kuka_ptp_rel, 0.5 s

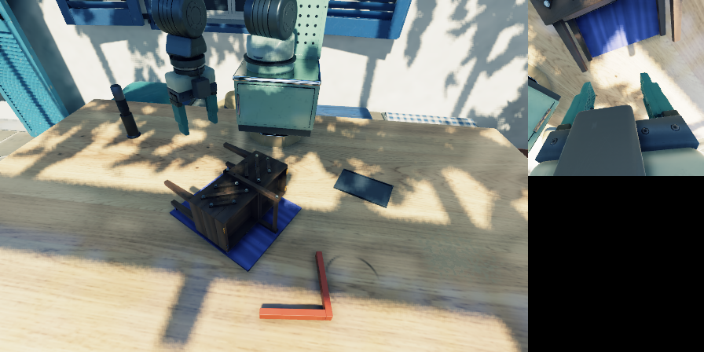R joints 24 22 1 135 -2 23 -74, 306 -164 199, 0 -1 -100, 80 -61 1, 71. Camera 816 60 502, -74 -9 -66, -14 99 1

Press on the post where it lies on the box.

PTP_REL {A1 -13.76, A2 6.67, A3 1.30, A4 -4.61, A5 -1.69, A6 -1.93, A7 9.95}
